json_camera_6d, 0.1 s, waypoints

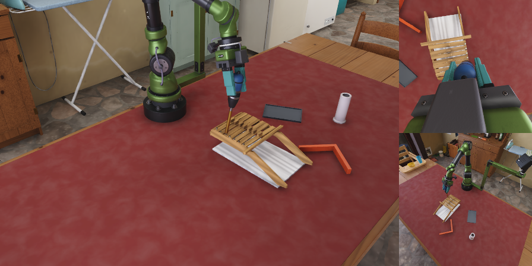R 111 -131 1094, 16 95 25, -69 29 -67, 40. Camera 771, 1 -82 -58
{"arm": {"position": [0.111, -0.131, 1.094], "rotation": [0.710, 0.063, -0.701, -0.685, 0.292, -0.667], "gripper": 0.040}}

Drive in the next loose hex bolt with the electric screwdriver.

{"arm": {"position": [0.106, -0.129, 1.091], "rotation": [0.700, 0.057, -0.712, -0.689, 0.319, -0.651], "gripper": 0.000}}
